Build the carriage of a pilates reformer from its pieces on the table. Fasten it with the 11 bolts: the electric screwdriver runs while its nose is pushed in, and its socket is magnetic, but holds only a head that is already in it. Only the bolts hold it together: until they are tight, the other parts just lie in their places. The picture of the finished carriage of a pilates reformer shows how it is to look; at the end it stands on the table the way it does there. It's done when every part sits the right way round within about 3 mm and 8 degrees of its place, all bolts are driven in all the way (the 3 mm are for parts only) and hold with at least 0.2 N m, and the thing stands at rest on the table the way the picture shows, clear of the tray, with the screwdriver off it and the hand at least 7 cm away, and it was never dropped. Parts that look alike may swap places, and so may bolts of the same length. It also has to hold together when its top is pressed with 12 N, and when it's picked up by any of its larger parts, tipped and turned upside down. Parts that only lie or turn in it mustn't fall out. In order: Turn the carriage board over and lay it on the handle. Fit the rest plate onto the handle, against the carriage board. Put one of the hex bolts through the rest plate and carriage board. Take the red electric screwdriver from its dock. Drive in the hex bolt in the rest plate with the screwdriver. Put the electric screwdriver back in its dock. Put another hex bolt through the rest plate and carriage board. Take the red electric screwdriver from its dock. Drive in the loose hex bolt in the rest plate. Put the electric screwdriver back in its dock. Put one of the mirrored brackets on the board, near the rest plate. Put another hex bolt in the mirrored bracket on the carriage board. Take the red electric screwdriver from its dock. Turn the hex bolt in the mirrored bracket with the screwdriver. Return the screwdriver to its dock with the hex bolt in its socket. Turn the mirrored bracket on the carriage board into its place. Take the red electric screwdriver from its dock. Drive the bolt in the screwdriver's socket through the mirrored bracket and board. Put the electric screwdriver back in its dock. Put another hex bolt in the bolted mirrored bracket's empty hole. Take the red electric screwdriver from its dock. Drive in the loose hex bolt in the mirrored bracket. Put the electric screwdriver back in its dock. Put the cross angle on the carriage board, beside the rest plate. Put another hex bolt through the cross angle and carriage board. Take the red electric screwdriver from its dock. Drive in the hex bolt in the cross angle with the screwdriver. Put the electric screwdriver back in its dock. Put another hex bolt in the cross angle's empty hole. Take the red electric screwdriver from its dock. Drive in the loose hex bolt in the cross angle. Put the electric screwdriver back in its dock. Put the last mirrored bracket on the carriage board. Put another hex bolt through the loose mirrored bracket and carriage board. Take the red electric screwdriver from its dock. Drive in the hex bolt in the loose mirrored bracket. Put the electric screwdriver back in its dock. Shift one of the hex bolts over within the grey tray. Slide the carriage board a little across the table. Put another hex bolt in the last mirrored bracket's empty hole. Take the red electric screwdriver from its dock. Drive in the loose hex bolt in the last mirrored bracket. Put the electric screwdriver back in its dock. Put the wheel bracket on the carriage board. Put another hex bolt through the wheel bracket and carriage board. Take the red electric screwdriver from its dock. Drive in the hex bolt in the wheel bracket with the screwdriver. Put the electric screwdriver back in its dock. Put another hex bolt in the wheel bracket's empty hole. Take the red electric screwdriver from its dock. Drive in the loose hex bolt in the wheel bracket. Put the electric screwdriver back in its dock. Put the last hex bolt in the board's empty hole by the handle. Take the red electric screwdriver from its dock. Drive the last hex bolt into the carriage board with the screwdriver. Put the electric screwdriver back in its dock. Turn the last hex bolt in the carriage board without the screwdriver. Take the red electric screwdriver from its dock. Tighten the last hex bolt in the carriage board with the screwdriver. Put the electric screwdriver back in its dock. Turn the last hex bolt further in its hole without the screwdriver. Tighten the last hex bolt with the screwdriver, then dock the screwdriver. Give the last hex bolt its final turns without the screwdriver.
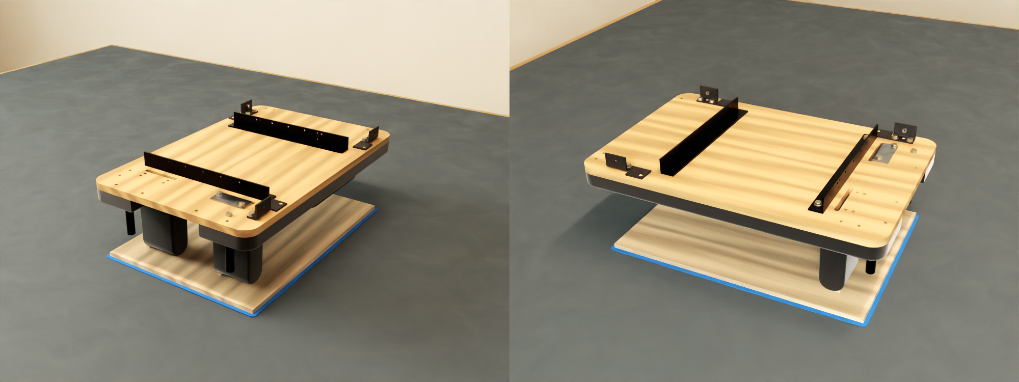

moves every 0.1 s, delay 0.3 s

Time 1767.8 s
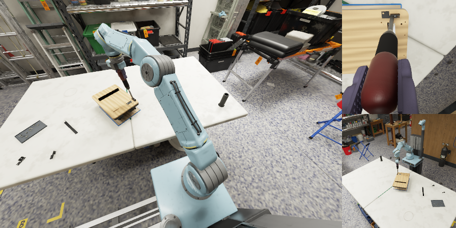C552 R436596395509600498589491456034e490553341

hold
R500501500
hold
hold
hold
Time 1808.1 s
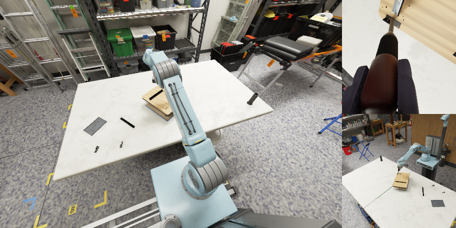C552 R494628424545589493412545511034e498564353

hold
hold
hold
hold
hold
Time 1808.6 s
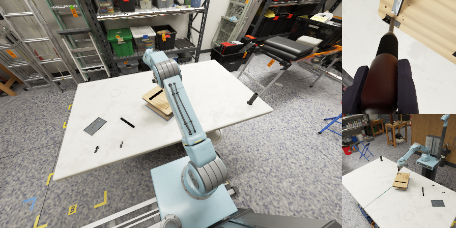C552 R494628424545589493411545511034e498564353

hold
R501502501500500497500
R499503501500500496500
R498503501500500495500
R499502500499500496500
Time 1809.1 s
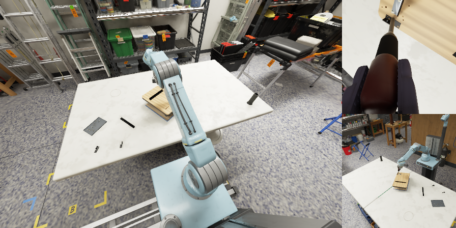C552 R494628424545589493412545511034e498564353

R500502500
hold
hold
hold
hold
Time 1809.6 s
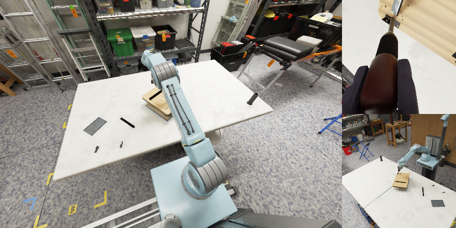C552 R493629425548588493413548511034e496567354

R502500500
hold
R502500500
R502500500500500498500
R501502501500500497500
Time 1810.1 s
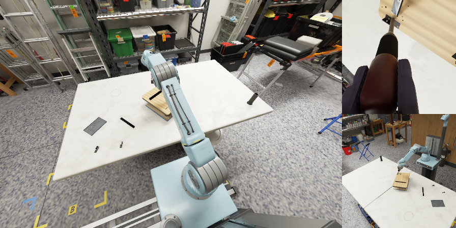C552 R493629425548587492413549510034e495567354

R499503501500500496500
R498504501500500495500
R499503501499500496500
hold
hold
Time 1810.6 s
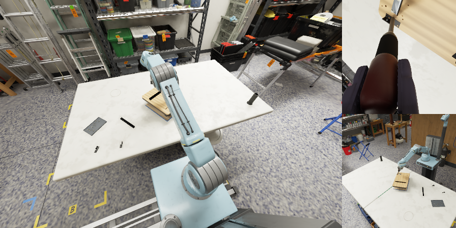C552 R492630425551586493415551511034e494568354

R502501499500500497500
hold
R502500500
R503501500
R502501500
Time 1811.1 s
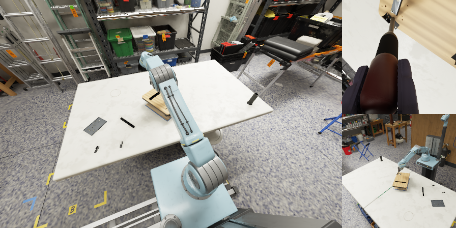C552 R491631425552585493415552510034e493570355

R503500500
R501501500
R500502501500500497500
R500503501500500495500
R499503501499500495500
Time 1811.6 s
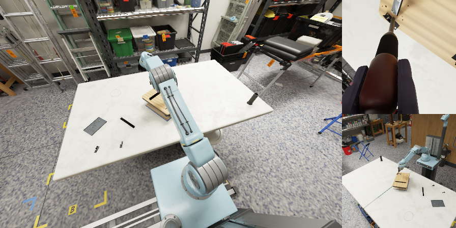C552 R491631425552585492415552510034e493570355

R500501501499500496500
R501501500500500496500
hold
R503500500
R503500500
